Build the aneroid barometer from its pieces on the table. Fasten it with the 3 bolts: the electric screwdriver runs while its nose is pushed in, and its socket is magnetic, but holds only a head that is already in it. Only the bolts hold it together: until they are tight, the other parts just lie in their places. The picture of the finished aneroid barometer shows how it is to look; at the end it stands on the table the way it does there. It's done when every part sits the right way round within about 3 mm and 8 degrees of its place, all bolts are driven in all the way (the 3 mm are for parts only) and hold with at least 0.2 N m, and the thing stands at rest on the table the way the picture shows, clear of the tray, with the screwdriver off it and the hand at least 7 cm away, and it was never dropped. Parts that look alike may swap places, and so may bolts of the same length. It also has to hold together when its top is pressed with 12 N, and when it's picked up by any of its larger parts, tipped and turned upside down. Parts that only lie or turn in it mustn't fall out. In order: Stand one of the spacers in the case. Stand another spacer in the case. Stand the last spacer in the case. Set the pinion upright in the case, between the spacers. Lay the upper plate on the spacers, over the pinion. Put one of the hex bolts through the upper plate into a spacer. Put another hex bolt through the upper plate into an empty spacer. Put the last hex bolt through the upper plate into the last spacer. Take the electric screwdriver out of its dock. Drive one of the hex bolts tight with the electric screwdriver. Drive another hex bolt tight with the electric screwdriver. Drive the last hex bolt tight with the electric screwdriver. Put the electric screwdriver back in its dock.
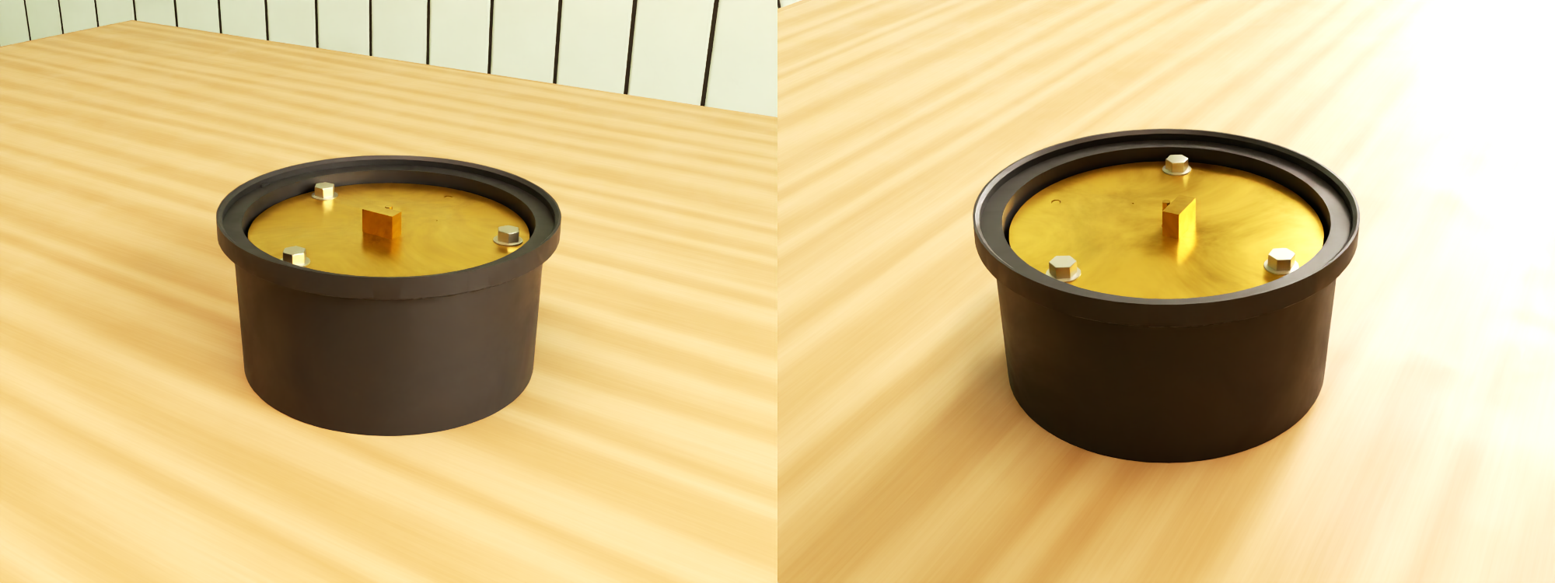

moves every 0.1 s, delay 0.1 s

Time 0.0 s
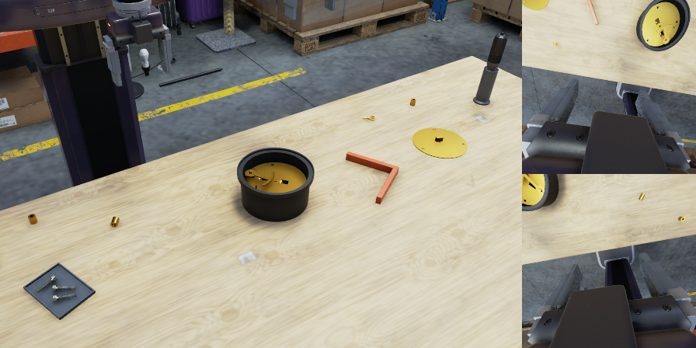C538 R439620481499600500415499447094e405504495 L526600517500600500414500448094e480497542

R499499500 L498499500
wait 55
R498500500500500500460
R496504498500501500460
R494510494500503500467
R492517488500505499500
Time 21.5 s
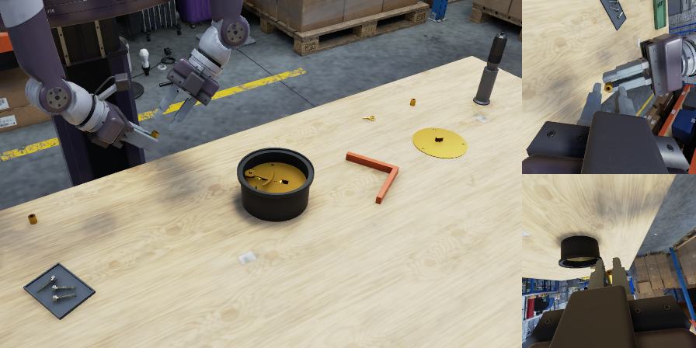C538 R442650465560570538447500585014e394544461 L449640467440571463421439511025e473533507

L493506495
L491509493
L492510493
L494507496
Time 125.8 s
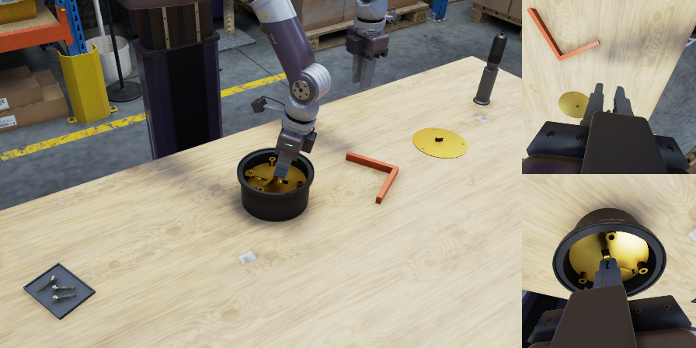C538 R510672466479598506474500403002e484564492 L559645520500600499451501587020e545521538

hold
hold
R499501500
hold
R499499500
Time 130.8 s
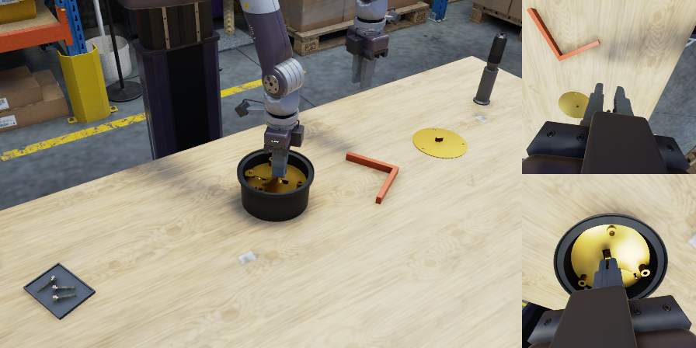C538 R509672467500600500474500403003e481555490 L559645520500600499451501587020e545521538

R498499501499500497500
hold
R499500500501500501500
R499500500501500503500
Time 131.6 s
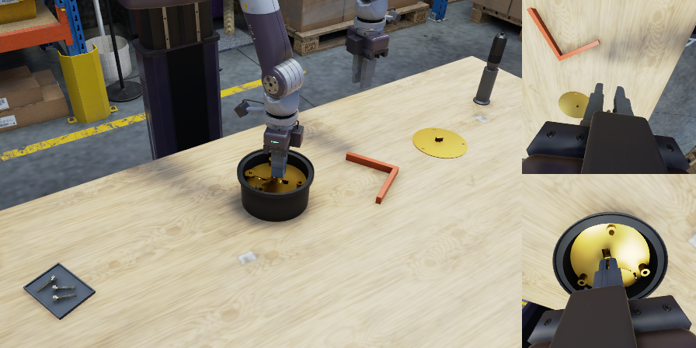C538 R509672467499600501474501403003e481555490 L559645521500600499451501587020e545521538

R499500500500500500500
hold
hold
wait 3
R499501501499500500514
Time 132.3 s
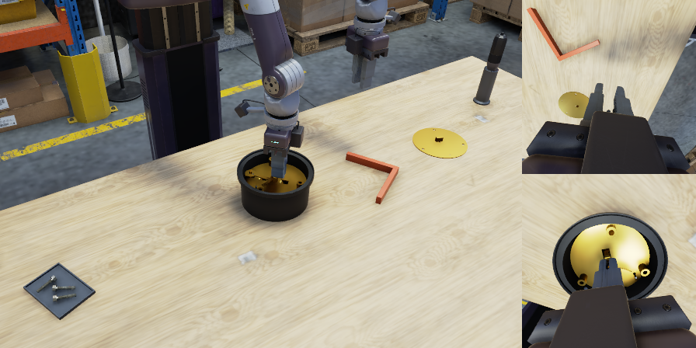C538 R509672467499600501474501403003e481555490 L559645521500600499451501587020e545521538

R499501501499500500509
hold
hold
hold
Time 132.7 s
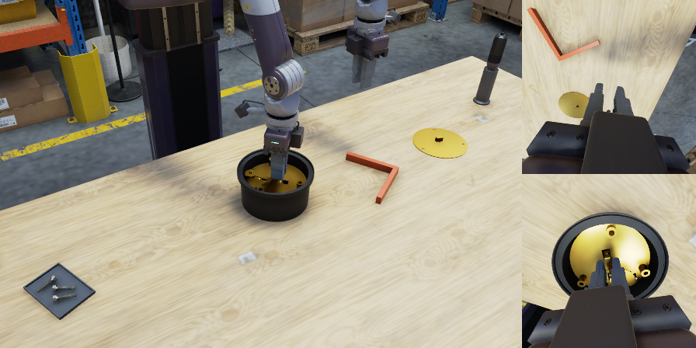C538 R509672467499600500474500403012e481555490 L559645520500600499451501587020e545521538

R499498501
R499497501
R499494500
R499490500
R499483500
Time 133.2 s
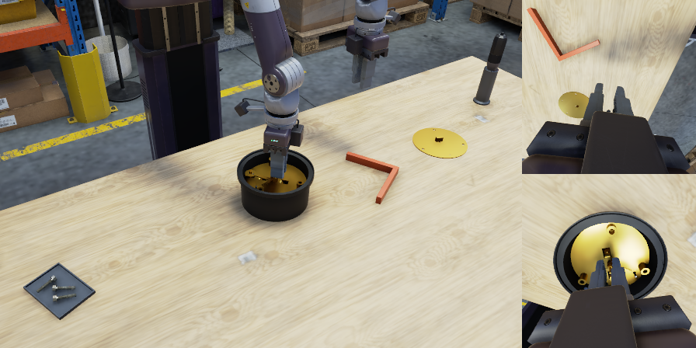C538 R509671467499600500474500403012e481554490 L559645520500600499451501587020e545521538

R499477501
R499478500
R499484500
R499491500
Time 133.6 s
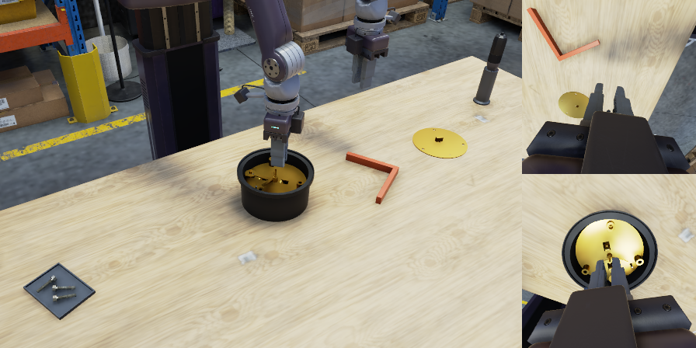C538 R509663467499600500474500403012e480547491 L559645521500600499451501587020e545521538

hold
R499499500
hold
hold
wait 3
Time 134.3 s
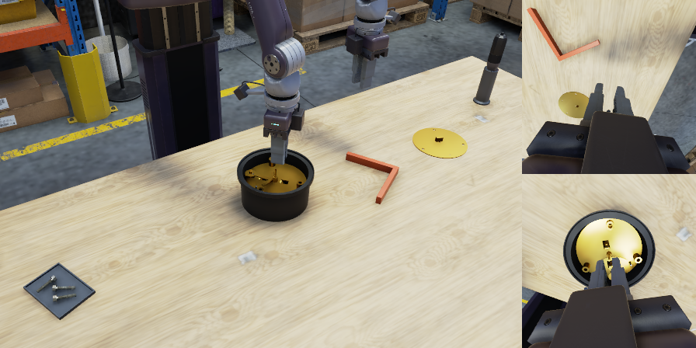C538 R509662466499600500474500403012e480545491 L559645520500600499451501587020e545521538

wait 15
R499499500500499500507
R499499500500498500500
R498500499500495500500
R497500499500491500500
R496500498500487500500
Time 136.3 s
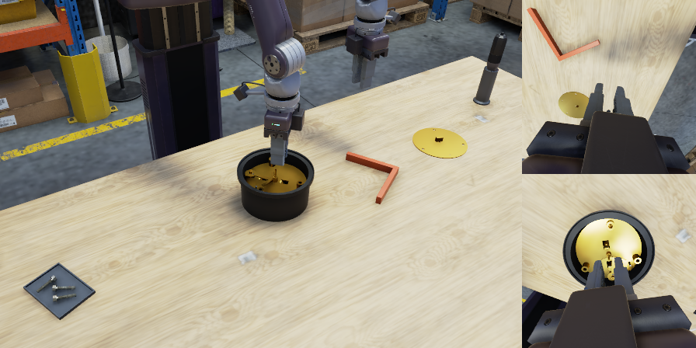C538 R508662466499600500477500403019e480545491 L559645520500600499451501587020e545521538

R495499496500484500500
R494500495500482500500
R494500495500482500500
R495500495500482500500
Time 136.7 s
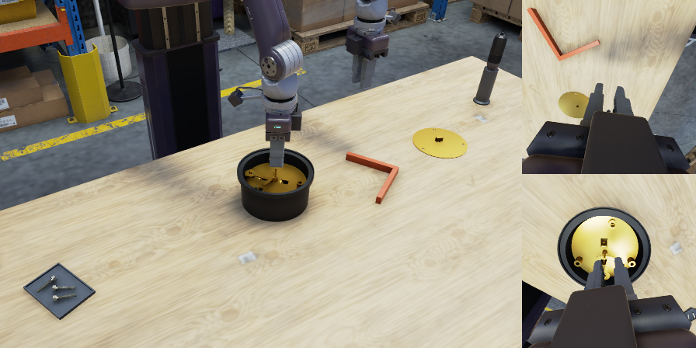C538 R507662465499600500499500400019e479546490 L559645520500600499451501587020e545521538

R495500495500481500500
R494500495500481500500
R494500495500481500500
R494500495500481499500
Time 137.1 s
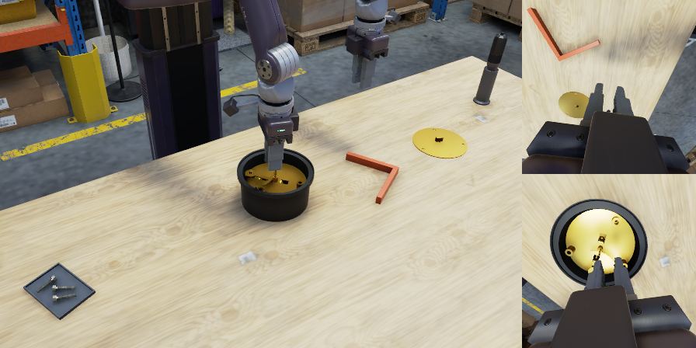C538 R505662462499600501526501403019e478546488 L559645520500600499451501587020e545521538

R494500495500481499500
R494500494500481500500
R494501494500481500500
R494500494500482500500
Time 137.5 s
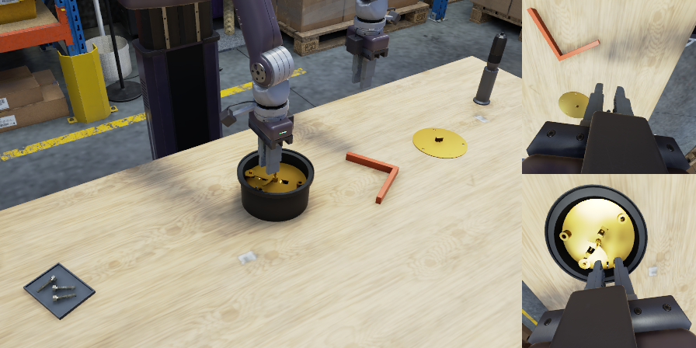C538 R503663460499600501552501414019e476547486 L559645520500600499451501587020e545521538

R495499495499482500500
R495499496499482500500
R495499497500484500500
R496499497500487500500
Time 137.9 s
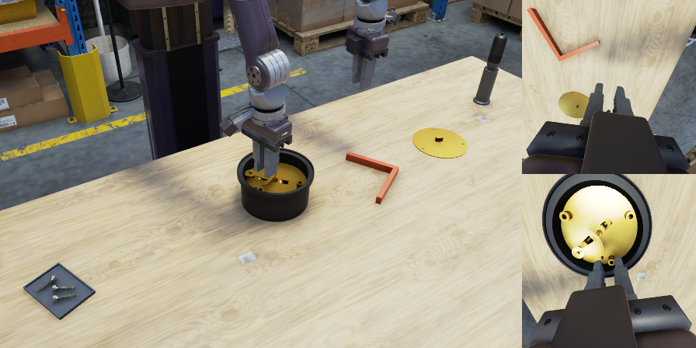C538 R501663458499600501573501431019e475547485 L559645520500600499451501587020e545521538

R497499498500491500500
R498500500500494500500
hold
R499499501
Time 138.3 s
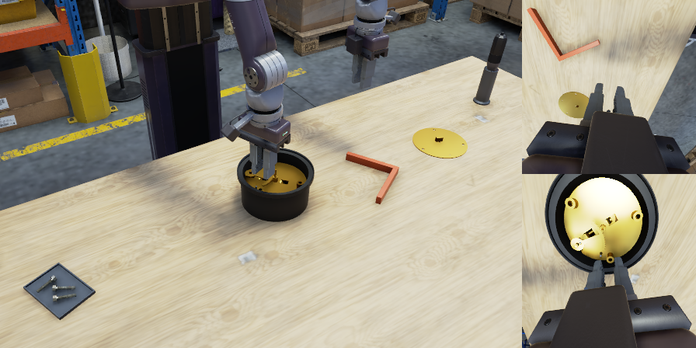C538 R500663457499600501582502443019e474547484 L559645520500600499451501587020e545521538

hold
hold
R499499500
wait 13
R499502501
R499505501
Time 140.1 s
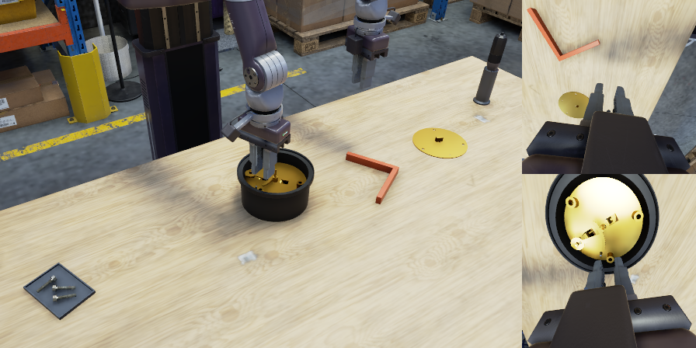C538 R500663456499600501582502443019e474547484 L559645520500600499451501587020e545521538

R499510500
R498515499500501499500
R498515499
R498513500
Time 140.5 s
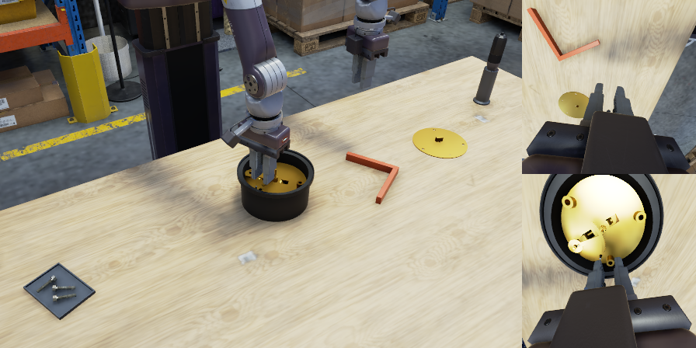C538 R500667456499600501582501443019e474551484 L559645520500600499451501587020e545521538

R500510500499500500500
R500508501
R500506501
hold
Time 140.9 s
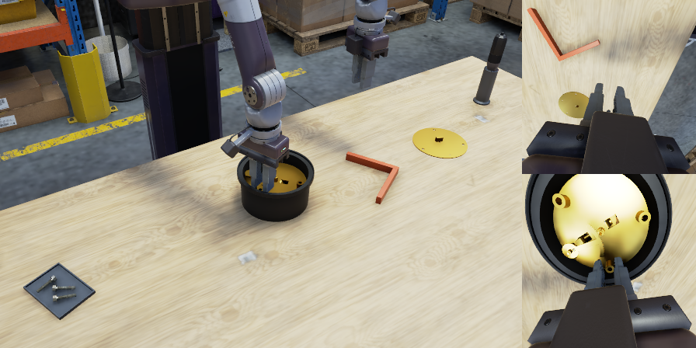C538 R500672456499600501582501442019e474556483 L559645520500600499451501587020e545521538

R499501501
R499500501500500500481
hold
hold
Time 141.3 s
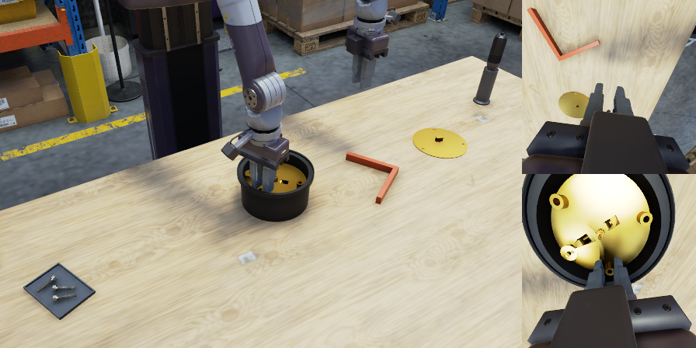C538 R500673456499600501582501442014e475557483 L559645520500600499451501587020e545521538

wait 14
R498499501
hold
hold
hold
hold
hold
hold
hold
hold
hold
hold
hold
R499499501
hold
hold
hold
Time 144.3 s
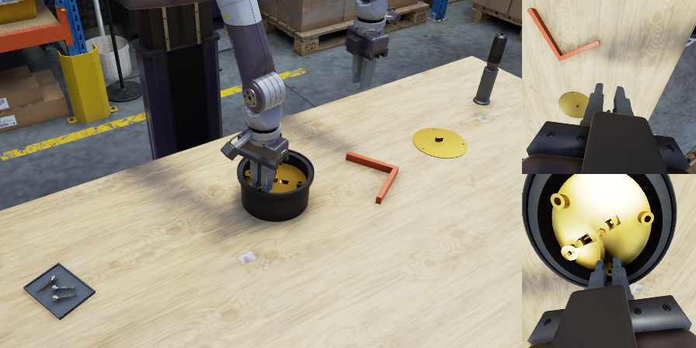C538 R500673456499600501582501442014e474557483 L559645520500600499451501587020e545521538

hold
hold
R500499501500500500514
R500499501500500500505
R499499501
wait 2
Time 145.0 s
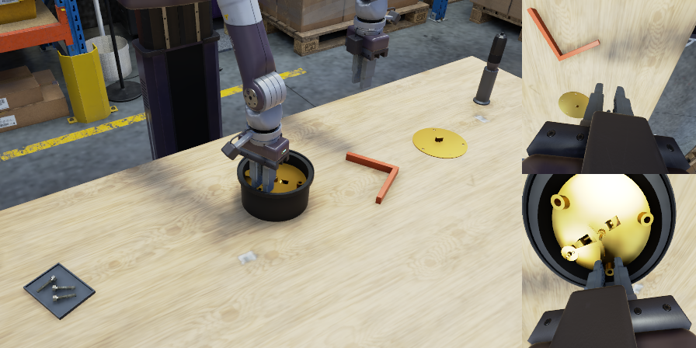C538 R500673456499600501582501442019e475557484 L559645520500600499451501587020e545521538

hold
R499498500
R499495500
R499491500
R500484500
R501478501
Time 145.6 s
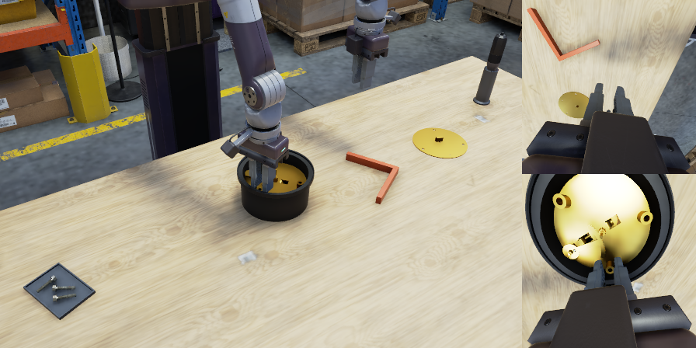C538 R500672456499600501582501442019e474555484 L559645520500600499451501587020e545521538

R501478501
R500483501
R499490501
hold
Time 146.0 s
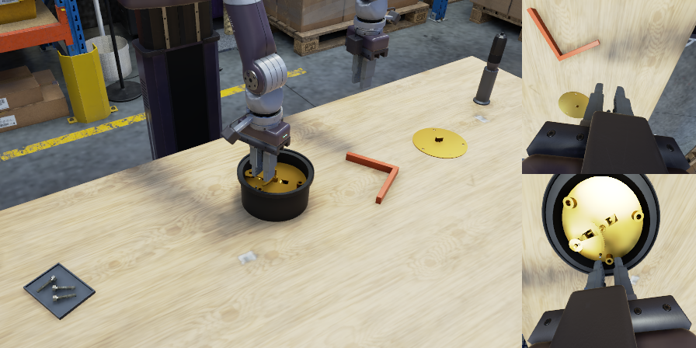C538 R500664456499600500582501442019e474548484 L559645521500600499451501587020e545521538

hold
hold
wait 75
B500501500
B501509498
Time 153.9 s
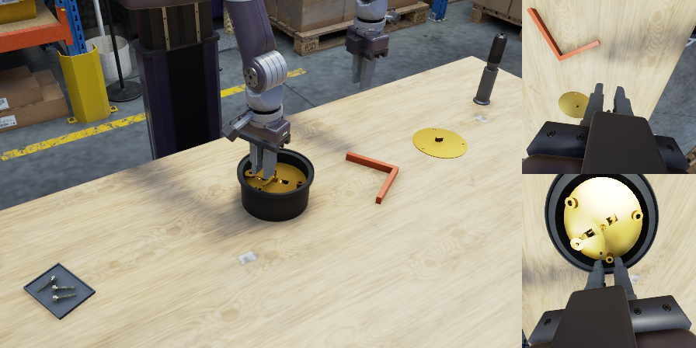C538 R500663456499600501582501442019e474547484 L559645520500600499451501587020e545521538

B502520495
B502525494
B501519496
hold
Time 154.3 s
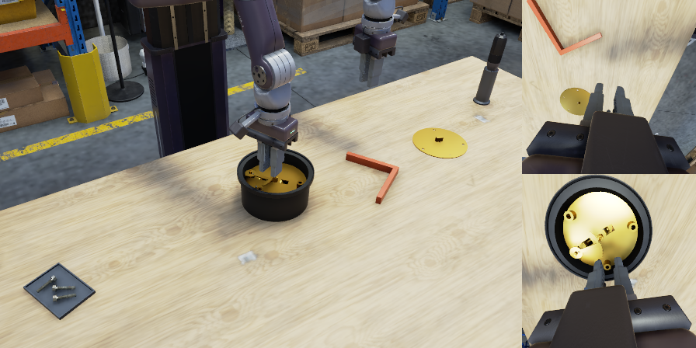C538 R505663459499600501581501441019e479547487 L565645523500600499453501588020e551521540

hold
hold
R496499499
hold
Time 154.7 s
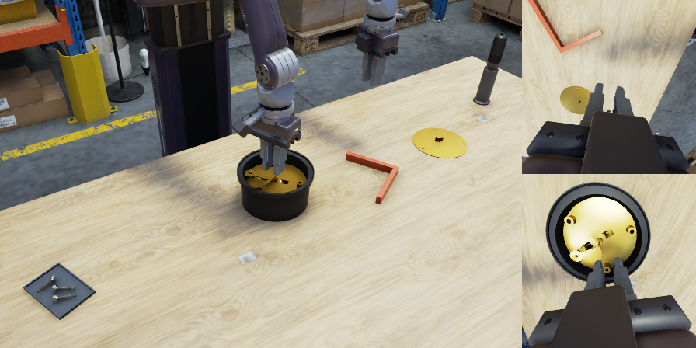C538 R505663459499600501581501441019e480547488 L565645522501600499453501588020e552521540

hold
hold
hold
hold
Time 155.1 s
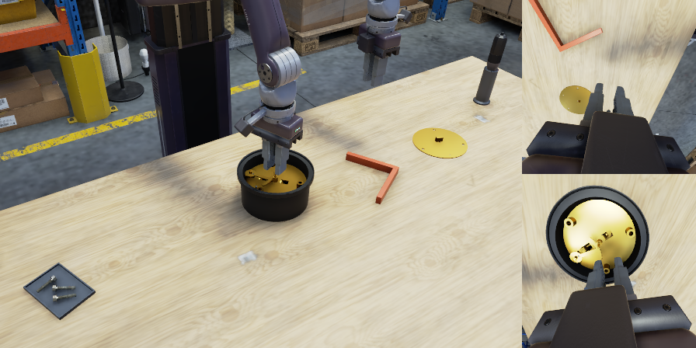C538 R506663460499600501581501441019e480547488 L566645523500600499453501588020e552521540

hold
hold
hold
hold
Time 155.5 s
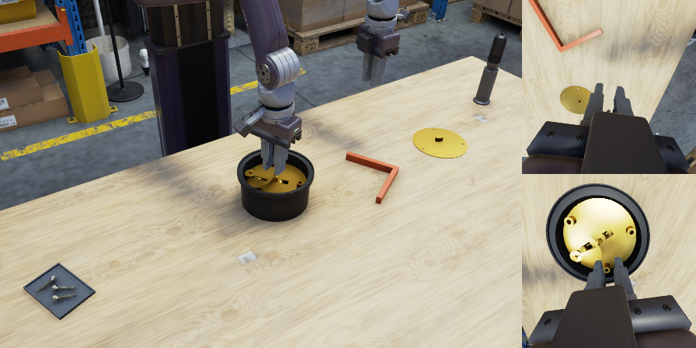C538 R506663460499600501581501441019e480547488 L566645523500600499453501588020e552521540

L500499501500500500540
L502501501500498500500
L505503501500495500500
L510506501500491500500
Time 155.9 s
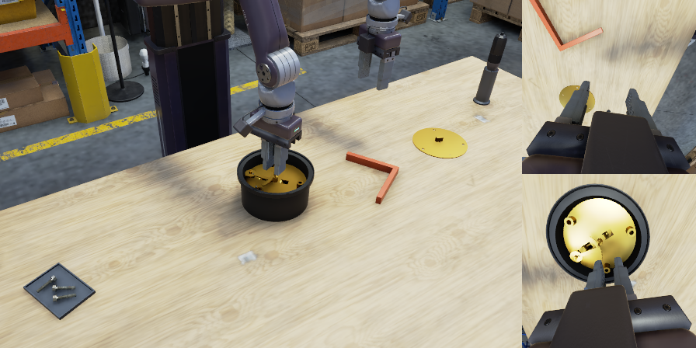C538 R506663460499600501581501441019e480547488 L567646523500600499451501587060e553522540

L516509502500488500500
L521513502500485500500
L524514502500482499500
L525514503500481499500
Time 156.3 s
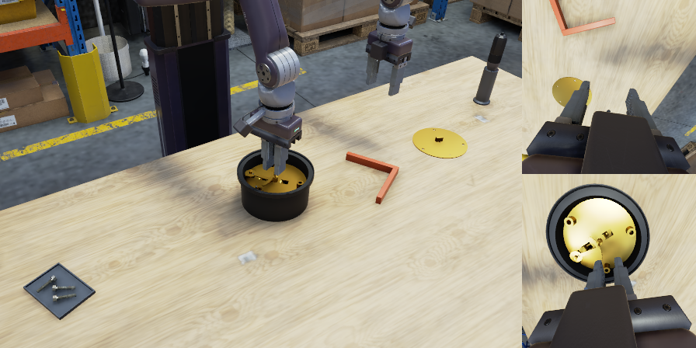C538 R506663460499600501581501441019e480547488 L574650523500600500435500576060e557526541

L526513502500481499500
L526513501500481499500
L526512500500481499500
L525513501499480500500
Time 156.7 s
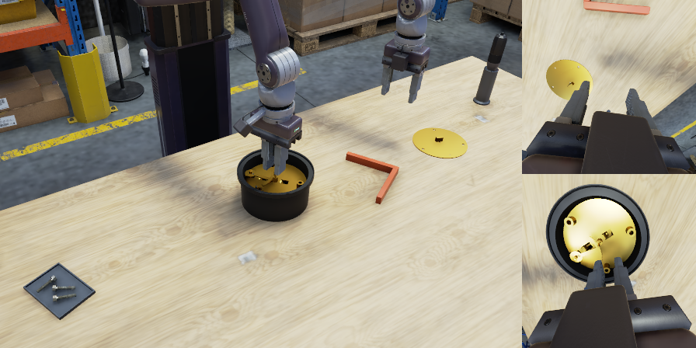C538 R506663460499600501581501441019e480547488 L585657524500600500417500556060e564534543

L526514501499480500500
L525515501500481499500
L525514500500481499500
L525513499500481499500
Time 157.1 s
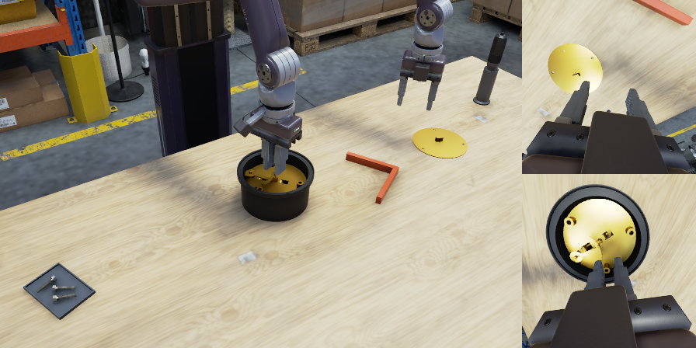C538 R506663460499600501581501441019e480547488 L596663524500600500405500530060e570543545

L526513499500481499500
L526514500500481499500
L524514501500481499500
L522515500500483499500
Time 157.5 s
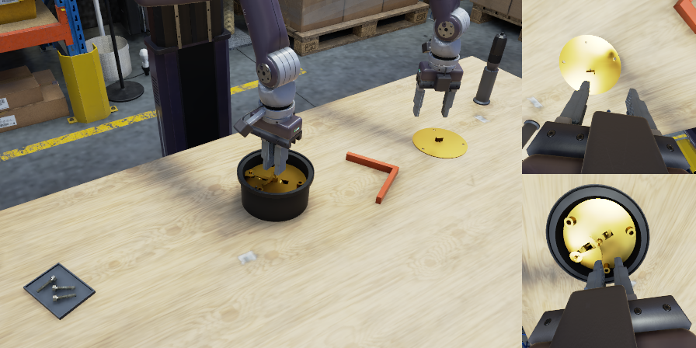C538 R506663460499600501581501441019e480547488 L608669524500600500400500503060e574553547

L519516499500485499500
L514517500499489499500
L510516501499492499500
L505512501
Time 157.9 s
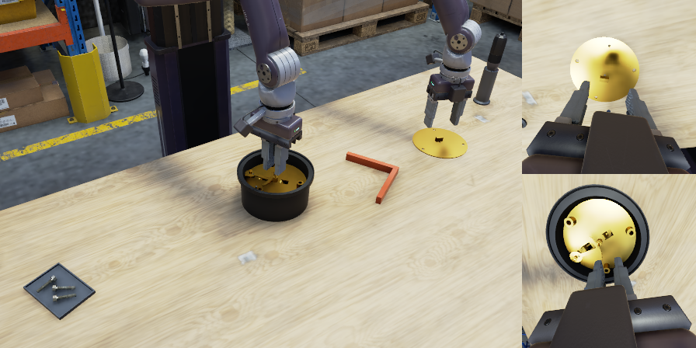C538 R506663460499600501581501441019e480547488 L615676524500600500401500483060e576566549

L501508501500499499500
hold
hold
hold
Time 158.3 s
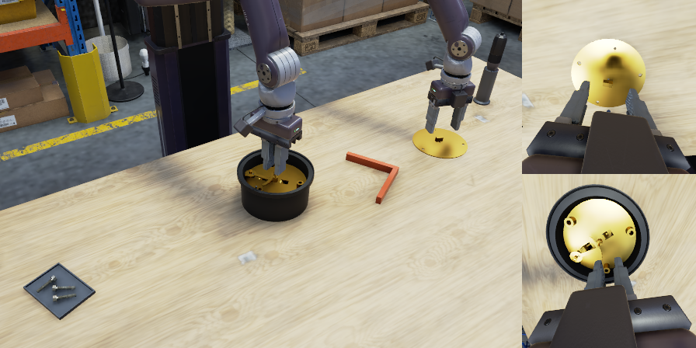C538 R506663460499600501581501441019e480547488 L616680524501600500402501481060e576571550

hold
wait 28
L499499501500500500472
L499501501
L499504502
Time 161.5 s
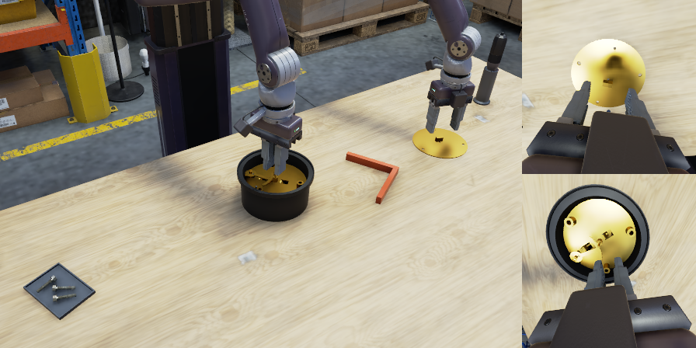C538 R506663460499600501581501441019e480547488 L616680524501600500402501481042e576571550

L499509502
L500513502500501500500
L500514502
L500512502
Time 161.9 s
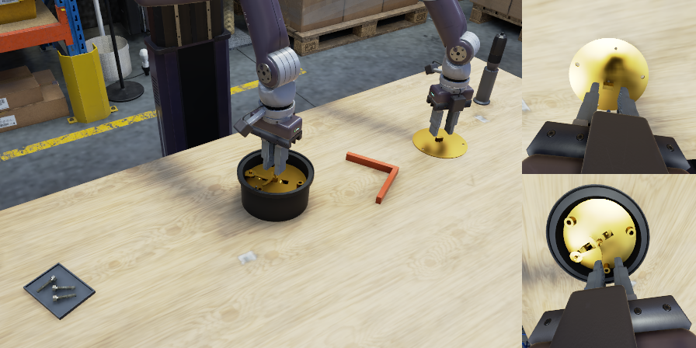C538 R506663460499600501581501441019e480547488 L617684525500600500402500481032e575576551

L499509501
L498506501
hold
L499500501
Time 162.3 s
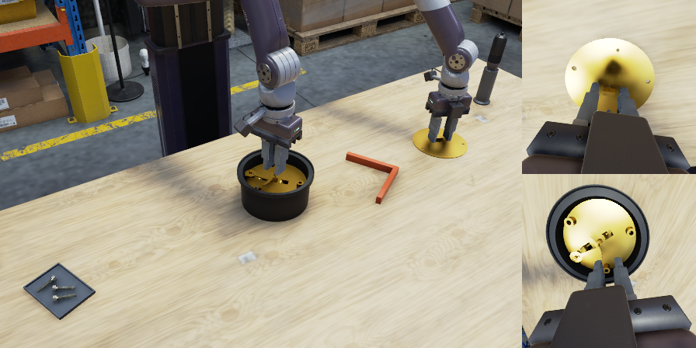C538 R506663460499600501581501441019e480547488 L617688525500600500402500482032e574583552

hold
L499499501500500500468
L499498500
hold
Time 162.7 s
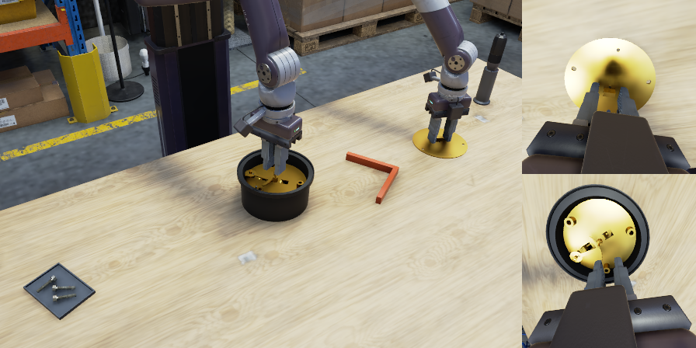C538 R506663460499600501581501441019e480547488 L617689525500600500402500482023e574583553

hold
hold
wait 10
L498496501
L498493501
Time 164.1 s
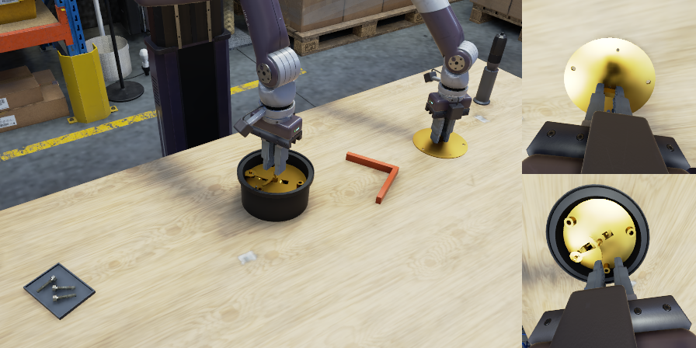C538 R506663460499600501581501441019e480547488 L617689525500600500402500482017e574584553

L498486500
L497478500
L498472500
L498471501500500500500
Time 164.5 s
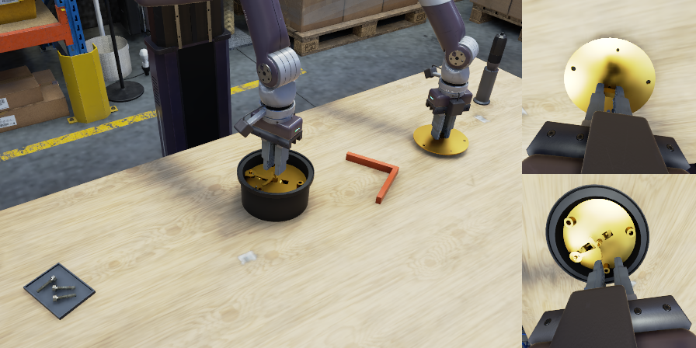C538 R506663460499600501581501441019e480547488 L617684525501600500402501482017e575577551

L499474501
L499480501
L499487501
L499493500
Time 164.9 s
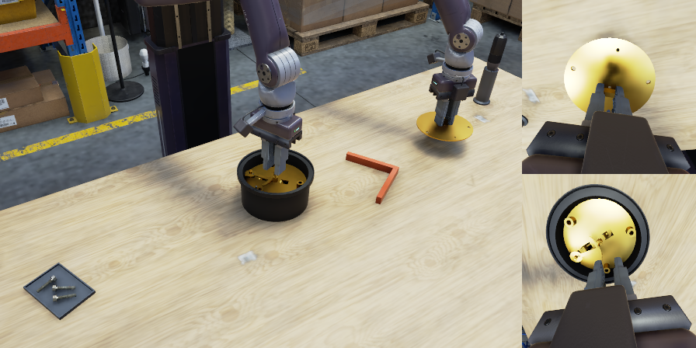C538 R506663460499600501581501441019e480547488 L617675525501600500402501482017e577566551

hold
hold
hold
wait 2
B500492500
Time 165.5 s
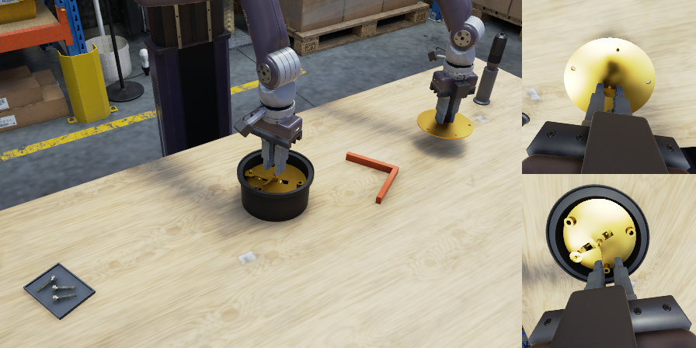C538 R506663460499600501581501441019e480547488 L617674525500600500402500482017e577565551

B500479501
B500464502
B500452501
B500443501
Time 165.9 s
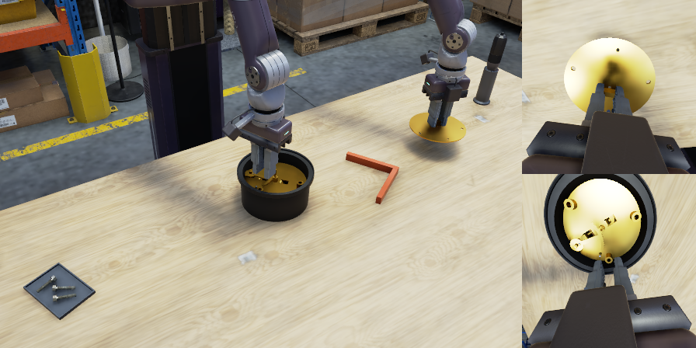C538 R498663455498600500581502441019e474547484 L609674521500600500402500481017e570564547

B500438502
B500438502
B500442502
B500450501
